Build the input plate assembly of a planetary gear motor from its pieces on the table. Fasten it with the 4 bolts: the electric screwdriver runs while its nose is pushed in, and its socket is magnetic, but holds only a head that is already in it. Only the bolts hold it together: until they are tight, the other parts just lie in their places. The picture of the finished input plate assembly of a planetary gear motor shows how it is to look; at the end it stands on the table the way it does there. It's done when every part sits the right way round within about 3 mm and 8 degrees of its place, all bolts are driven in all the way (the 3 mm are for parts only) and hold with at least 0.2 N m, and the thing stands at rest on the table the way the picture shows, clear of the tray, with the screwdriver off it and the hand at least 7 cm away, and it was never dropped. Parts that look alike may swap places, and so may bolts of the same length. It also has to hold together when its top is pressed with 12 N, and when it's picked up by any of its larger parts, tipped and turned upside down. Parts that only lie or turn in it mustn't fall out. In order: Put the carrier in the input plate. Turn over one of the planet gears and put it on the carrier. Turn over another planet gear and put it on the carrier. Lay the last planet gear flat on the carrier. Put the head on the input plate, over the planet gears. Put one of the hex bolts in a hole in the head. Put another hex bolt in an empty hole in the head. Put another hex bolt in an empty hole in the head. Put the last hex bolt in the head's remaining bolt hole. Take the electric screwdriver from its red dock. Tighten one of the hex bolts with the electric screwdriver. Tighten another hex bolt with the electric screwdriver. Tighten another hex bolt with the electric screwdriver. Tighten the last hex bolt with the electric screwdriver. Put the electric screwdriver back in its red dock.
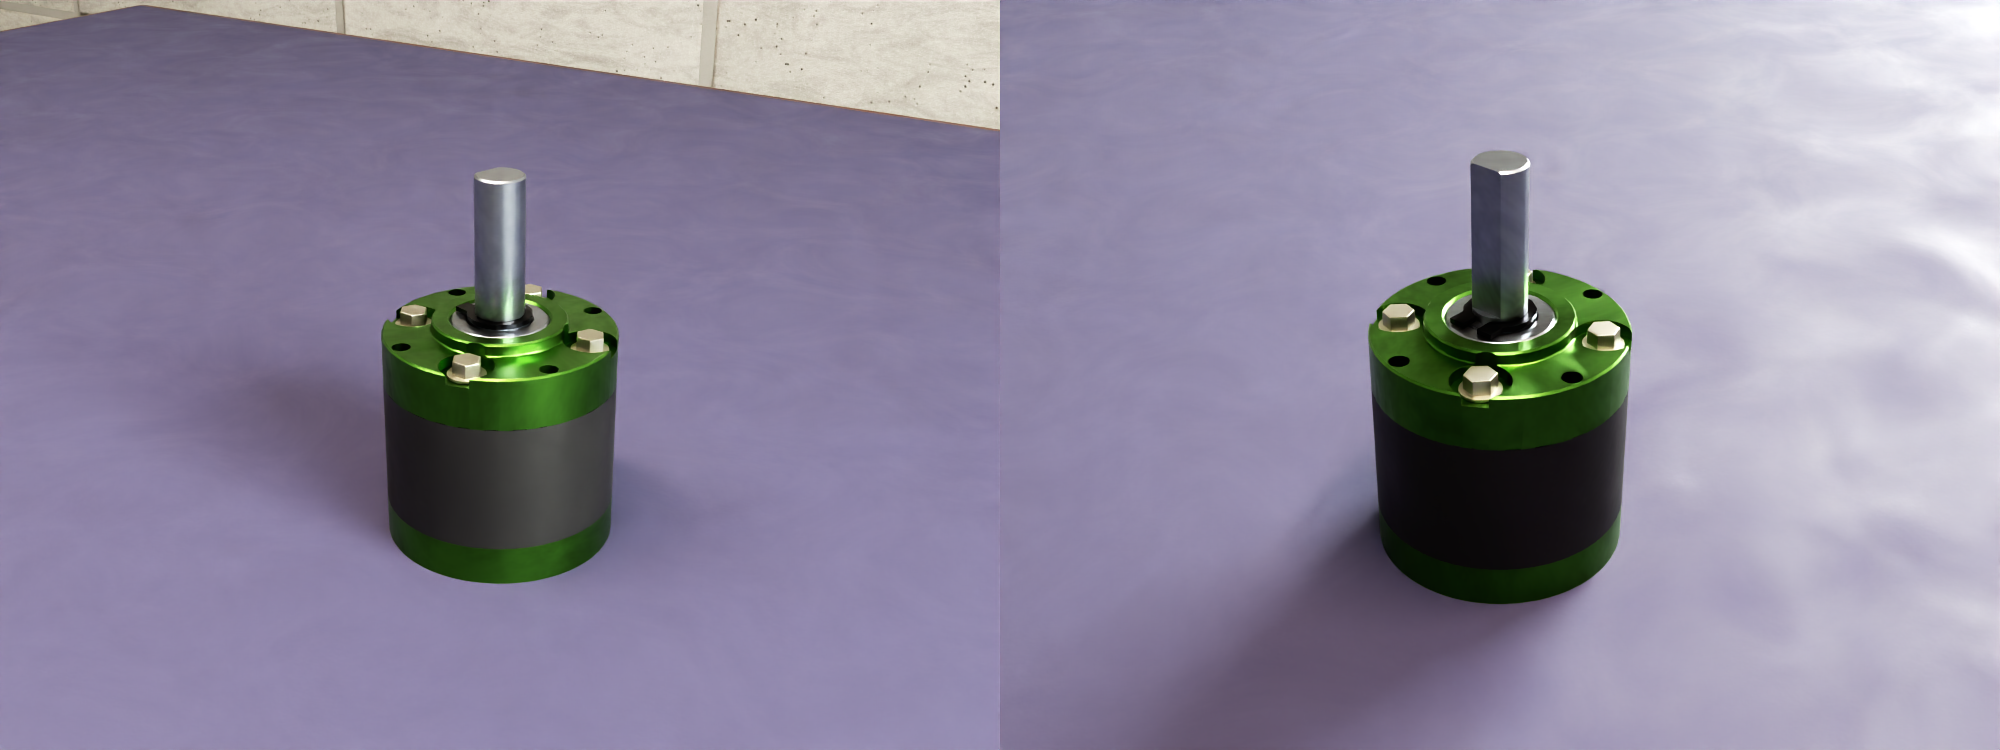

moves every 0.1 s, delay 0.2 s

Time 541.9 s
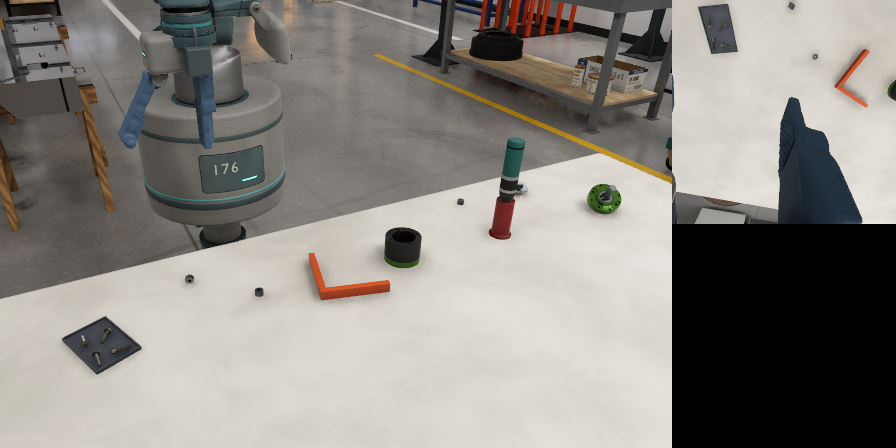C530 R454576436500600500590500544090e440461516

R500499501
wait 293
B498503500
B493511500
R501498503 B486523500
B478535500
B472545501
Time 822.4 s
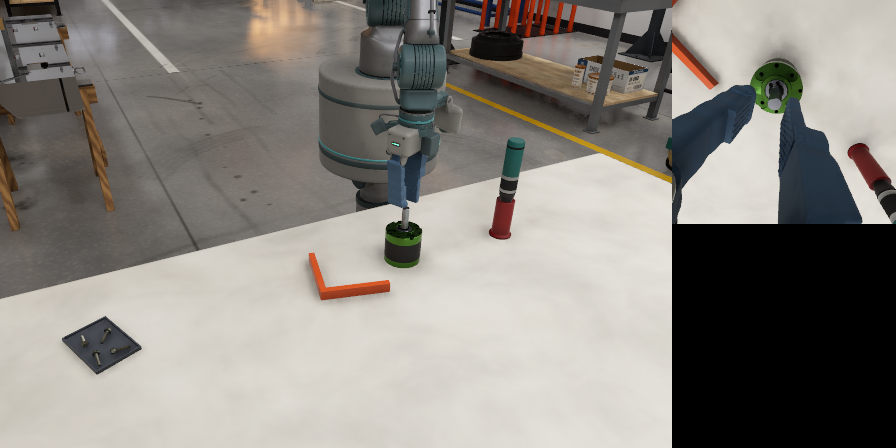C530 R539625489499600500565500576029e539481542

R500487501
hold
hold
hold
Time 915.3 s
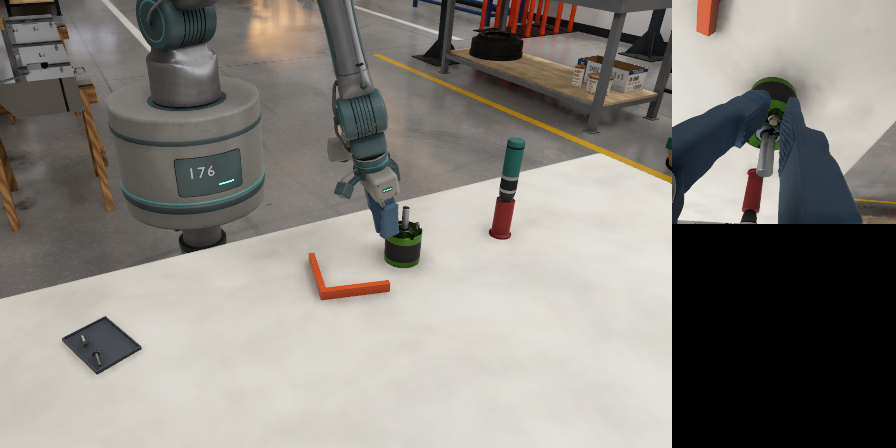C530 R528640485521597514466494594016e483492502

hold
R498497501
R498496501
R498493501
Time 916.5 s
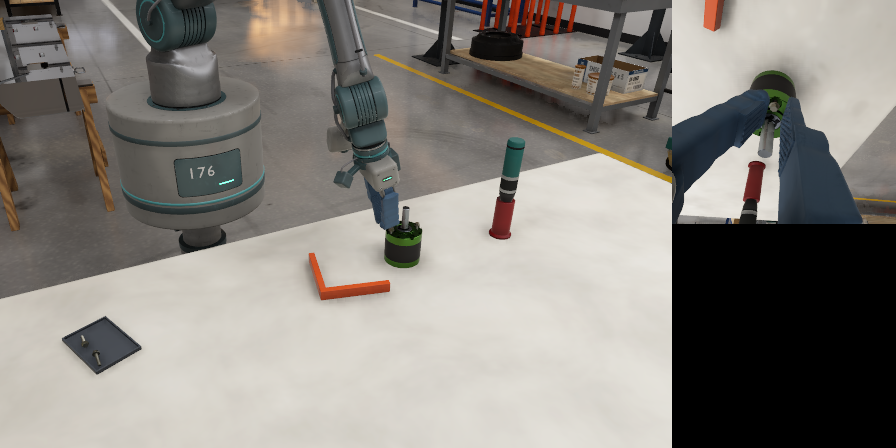C530 R527635485521597514466494594016e480488504

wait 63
R496496499
R491494496501502501500
R483493490503505502500
R474496484504509503500
R465499480506512504529
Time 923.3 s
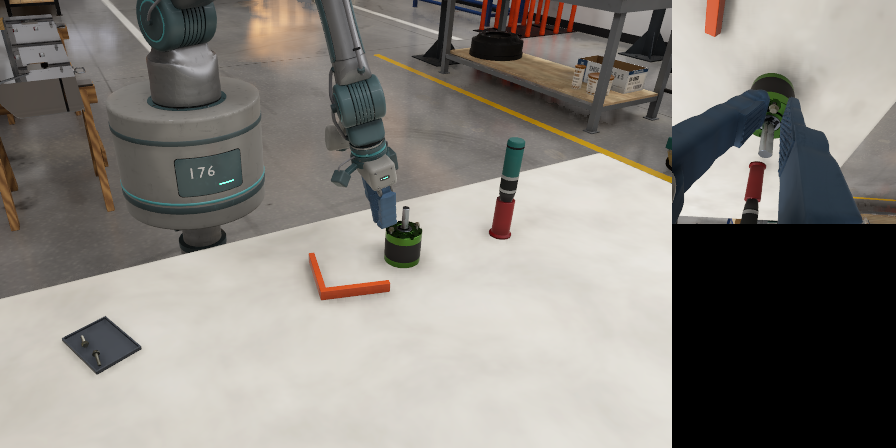C530 R525634484521597515468493594016e479487504

R459501477508514506500
R456502476509515507500
R455502475509516508500
R456503476508516508500
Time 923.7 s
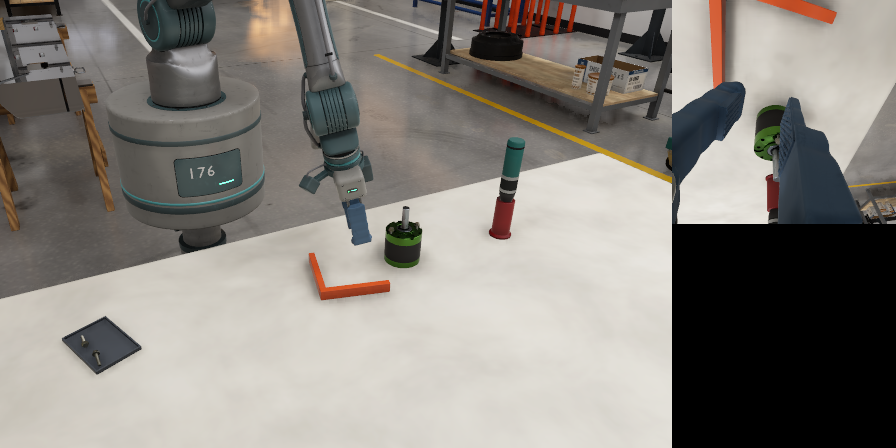C530 R511634476518596521485482597046e472487497

R458503476508516509500
R459504477508515509500
R459504477507515510500
R459503477507514511500
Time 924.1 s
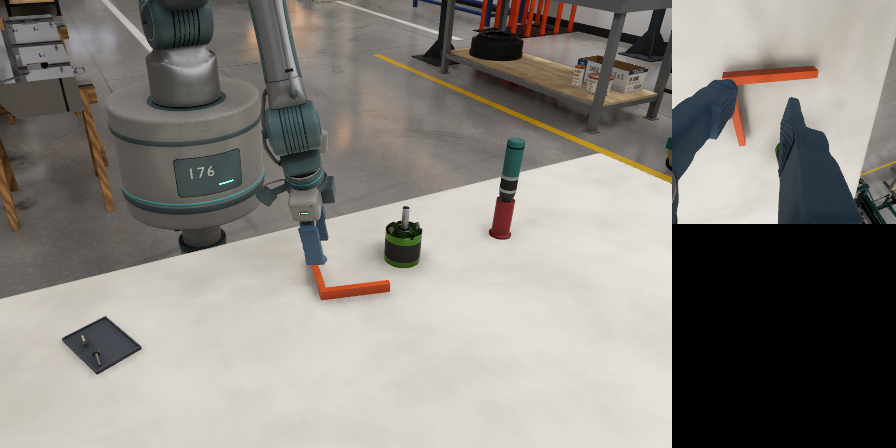C530 R494635466513595529510469595045e463490487

R459502477507514511500
R458503477506514512500
R458504477505513513500
R459503477505513514500
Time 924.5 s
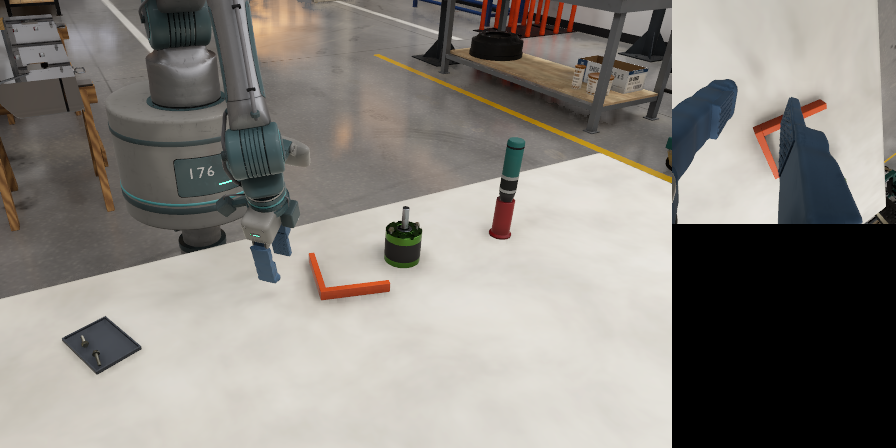C530 R477637457507592538534462586045e454495478

R459503477504513514500
R458504477503512515500
R458504476503511515500
R458503476502511516500
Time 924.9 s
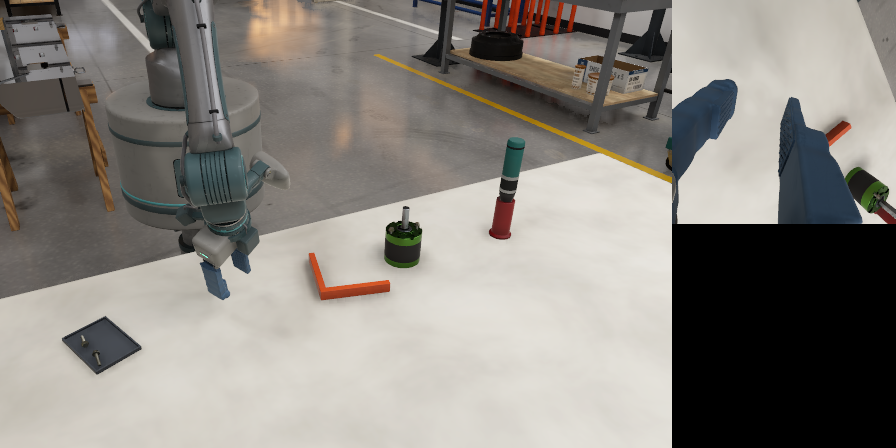C530 R459639447498590544556464575045e446501471

R458503476501511516500
R459503476500511516500
R460504475500511516500
R459505474499511516500
